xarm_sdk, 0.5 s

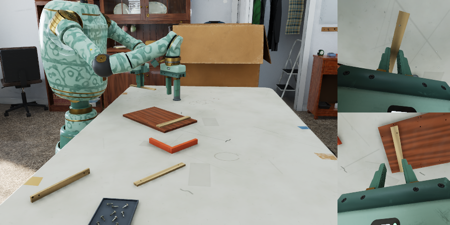R 555 -302 154, 0 0 -100, -75 66 0, 37. L 324 115 92, 0 0 -100, 53 85 0, 17. Base. Camera 685 -1541 458, -11 95 -30, 99 12 -1
right.set_servo_cartesian([554.9, -302.3, 153.7, -180.0, 0.1, -131.4])
right.set_gripper_position(287)
left.set_servo_cartesian([323.6, 114.6, 91.6, 180.0, -0.1, 148.3])
left.set_gripper_position(130)
base.move(0.0, 0.0, 0.0)

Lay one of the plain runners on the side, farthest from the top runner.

right.set_servo_cartesian([555.1, -305.0, 152.6, -180.2, 0.3, -131.4])
left.set_servo_cartesian([323.8, 112.4, 91.8, 179.8, -0.2, 148.3])
left.set_gripper_position(2)
base.move(10.5, -102.3, -0.1)
